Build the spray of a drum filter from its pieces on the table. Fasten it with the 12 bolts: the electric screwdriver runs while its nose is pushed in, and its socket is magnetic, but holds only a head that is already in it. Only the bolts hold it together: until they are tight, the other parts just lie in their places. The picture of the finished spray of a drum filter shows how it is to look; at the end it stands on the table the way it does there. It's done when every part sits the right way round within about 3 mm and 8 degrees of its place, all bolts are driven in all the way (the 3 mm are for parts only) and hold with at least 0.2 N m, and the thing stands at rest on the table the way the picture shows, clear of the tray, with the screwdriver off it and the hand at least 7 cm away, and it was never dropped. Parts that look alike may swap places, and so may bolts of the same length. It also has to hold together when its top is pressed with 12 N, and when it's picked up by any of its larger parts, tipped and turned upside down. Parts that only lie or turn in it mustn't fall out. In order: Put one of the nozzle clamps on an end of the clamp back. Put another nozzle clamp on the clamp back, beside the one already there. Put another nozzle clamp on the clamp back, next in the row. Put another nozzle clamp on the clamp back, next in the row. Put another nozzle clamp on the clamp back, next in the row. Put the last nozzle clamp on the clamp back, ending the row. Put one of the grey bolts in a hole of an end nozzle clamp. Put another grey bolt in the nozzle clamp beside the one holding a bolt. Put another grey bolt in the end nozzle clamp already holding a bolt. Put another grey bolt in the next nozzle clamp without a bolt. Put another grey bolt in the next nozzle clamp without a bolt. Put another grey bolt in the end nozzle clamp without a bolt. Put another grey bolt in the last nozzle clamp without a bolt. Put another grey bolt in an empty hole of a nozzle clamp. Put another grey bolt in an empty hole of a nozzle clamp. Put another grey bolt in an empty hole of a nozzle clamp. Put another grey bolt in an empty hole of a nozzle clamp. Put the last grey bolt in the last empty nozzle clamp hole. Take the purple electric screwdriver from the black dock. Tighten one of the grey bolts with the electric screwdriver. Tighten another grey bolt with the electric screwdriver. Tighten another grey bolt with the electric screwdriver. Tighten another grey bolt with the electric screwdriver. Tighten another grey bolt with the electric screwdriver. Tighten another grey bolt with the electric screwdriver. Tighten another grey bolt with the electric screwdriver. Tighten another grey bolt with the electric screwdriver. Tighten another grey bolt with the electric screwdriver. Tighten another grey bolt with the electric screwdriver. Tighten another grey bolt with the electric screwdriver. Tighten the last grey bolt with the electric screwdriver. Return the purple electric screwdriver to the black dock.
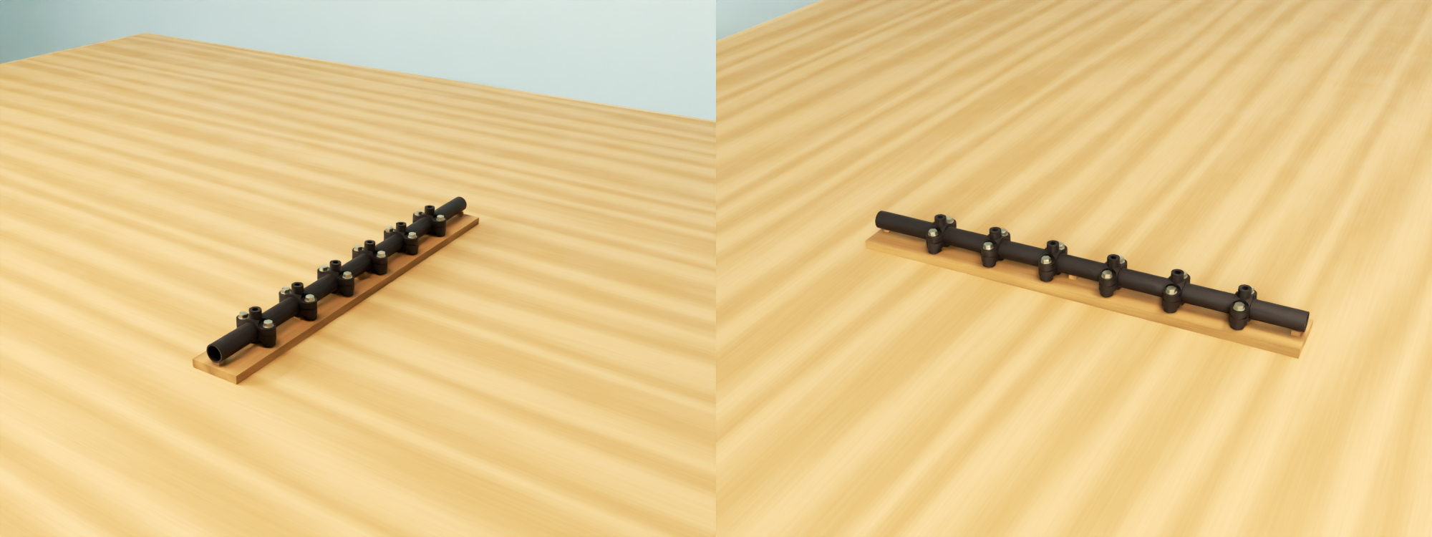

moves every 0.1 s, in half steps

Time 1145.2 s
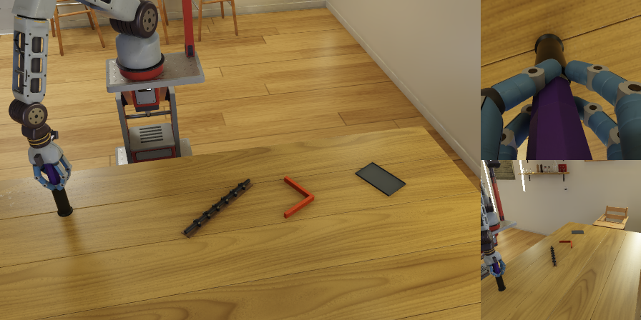C540 R363745521509600496599491495003t521493645i518512646m482511646r482490646e376600565

Rt497486503i500501500m500502500r500494501
Rt497483503i500504500m500505500r500491501
Rt496482503m500504500r500490501
Rt496482504r500491501
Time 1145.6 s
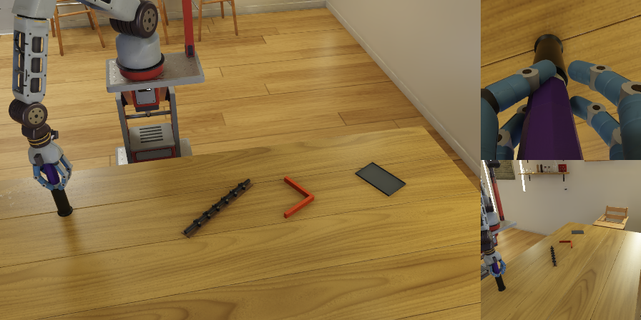C540 R363745521509600496599491495011t520488645i518515646m482515646r482485646e376600565

Rt496482503i500502500m500502500r500491501
Rt496479503i500505500m500505500r500489501
Rt495479503i500505500m500505500r500489501
Rt495480503
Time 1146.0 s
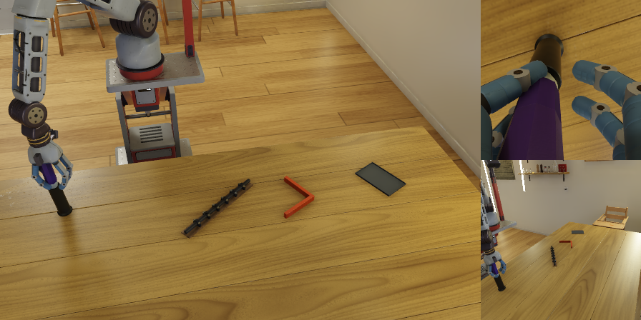C540 R363745521509600496599491495023t519480645i518519647m482519646r482478646e376600565

Rt495480502i500504500m500504500r500491501
Rt495476502i500506500m500506500r500488501
Rt495476502r500488501
Rt494476502r500488502
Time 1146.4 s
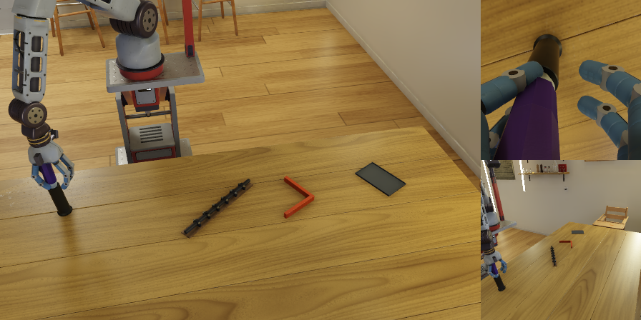C540 R363745521510599496599490495031t519477645i518525647m482525647r482476645e376600565

Rt494475502i500502500m500503500r500487502
R492506498t494470501i500505500m500505500r500483501
Rt494469501m500505500r500481502
Rt494468501r500481502
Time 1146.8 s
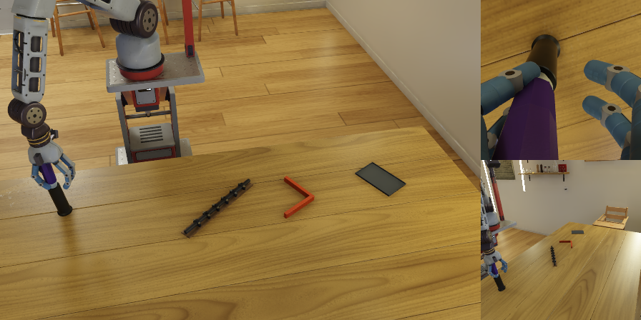C540 R363745521511599497599489495038t519475645i518529647m482529647r482474645e376600565

R490506500498498506500t493468501r500481502
Rt493468501r500481502
Rt493467500i500501500m500501500r500479501
Rt493463499i500505500m500505500r500475501
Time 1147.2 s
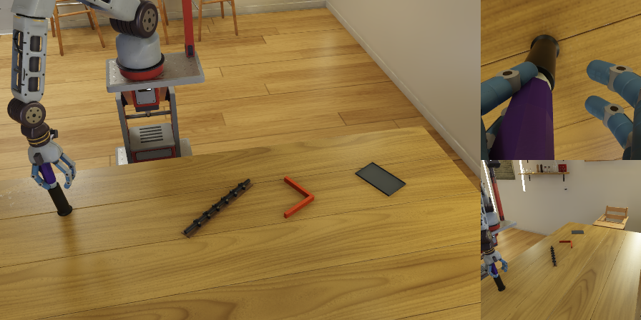C540 R363744521512599496599488495042t519473645i518531647m482531647r482472646e376600566

Rt493461498r500473500
R488508498t493461498r500472500
Rt500491498i500497499m500497499r500497499
Rt505524502i500480495m500479495r500531496
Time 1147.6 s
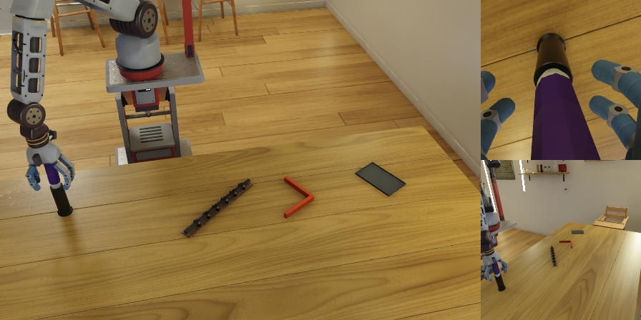C540 R362745520509599496599490496084t512434643i518534646m482535646r482447646e375601565

Rt506542500i500465488m500465488r500551489
Rt504543496i500464485m500464485r500549485
Rt502530493i500481492m500481492r500528490
Rt501492503i500530508m500534510r500473508
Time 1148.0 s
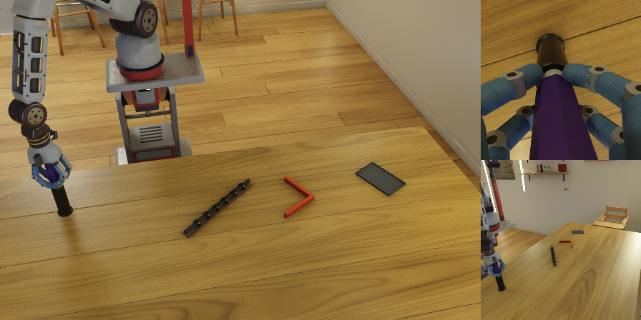C540 R362745521509600496600491496013t518480642i518509639m482503636r482489639e376600565

Rt500482505i500537508m500544511r500467508
Rt500481505i500540506m500544508r500463507
Rt500494501i500512500m500513501r500488501
Ri500496499m500496499r500502499
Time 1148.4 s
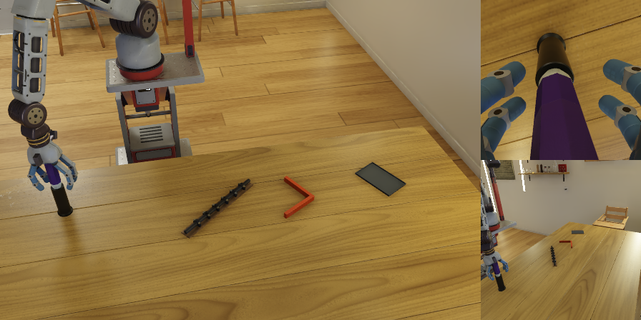C540 R362745520509600496600491496068t519462647i518546647m482545647r482456648e376600565

Rt500502499i500490499m500491499r500508499
hold
Rm500497500
hold
hold
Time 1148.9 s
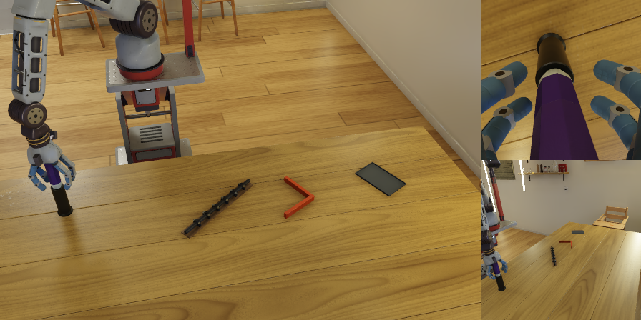C540 R362745520509600496600491496056t519464646i518536646m482536647r482464647e376600565

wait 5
R500500500
R500474500
R502442500
R502418498
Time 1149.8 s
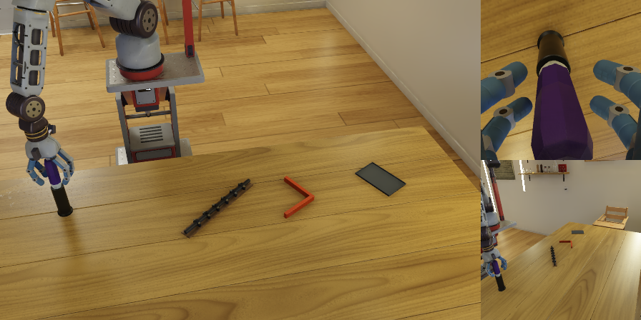C540 R362738520509600496600491496056t519464646i518536646m482536647r482464647e377597568

R502416498
R502416498
R502416498
R502416498
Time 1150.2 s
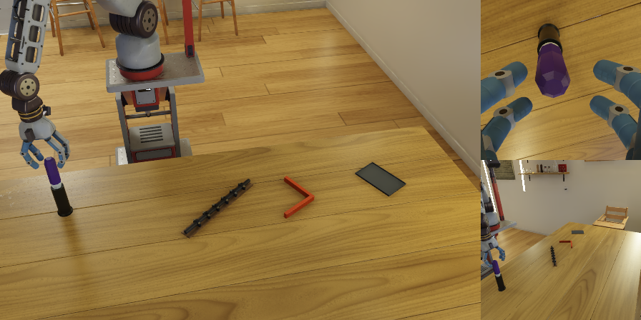C540 R362721520509600495600491496056t519464646i518536646m482536647r482464647e381587577

R502418502
R502442502
hold
R500498500
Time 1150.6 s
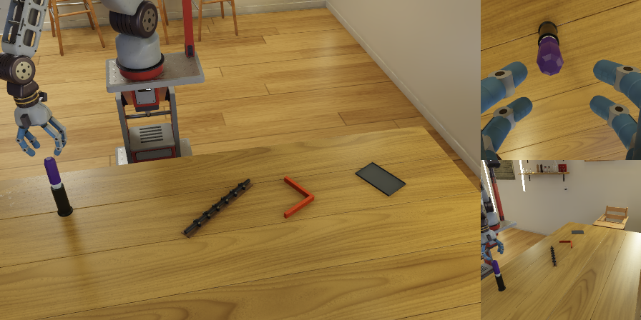C540 R363711520509600496600491496056t519464646i518536646m482536647r482464647e384581583

hold
hold
hold
hold
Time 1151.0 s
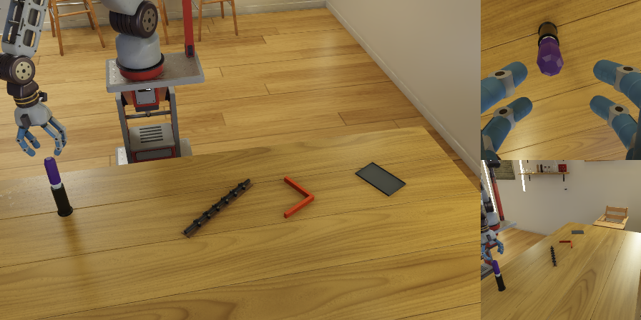C540 R363711521509600496600491496056t519464646i518536646m482536647r482464647e384581583

hold
hold
hold
hold
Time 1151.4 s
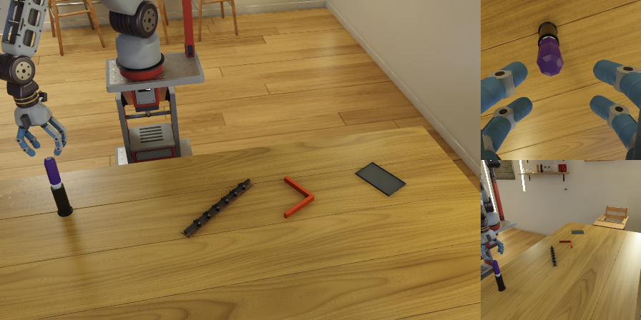C540 R363711521509600496600491496056t519464646i518536646m482536647r482464647e384581583

done
